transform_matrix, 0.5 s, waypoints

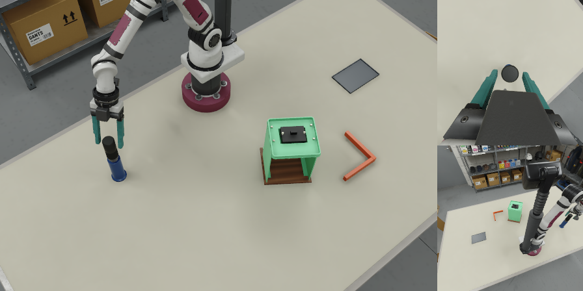R 93 -412 945, 22 -26 -94, -77 -64 0, 56. Camera 899 -643 2135, -43 33 -84, 61 79 0
matrix: 0.605 -0.767 0.215 0.093 -0.721 -0.642 -0.262 -0.412 0.339 0.003 -0.941 0.945; gripper: 0.056

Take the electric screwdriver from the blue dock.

matrix: 0.605 -0.766 0.216 0.103 -0.721 -0.642 -0.261 -0.420 0.339 0.003 -0.941 0.907
